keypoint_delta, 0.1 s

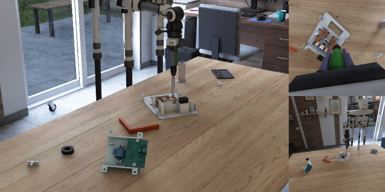R 137 582 1868, 0 100 0, 31 0 95, 35. Base. Camera 779, 0 37 93, 100 0 0

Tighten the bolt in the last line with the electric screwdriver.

R501503500502501509496501490 B500500500
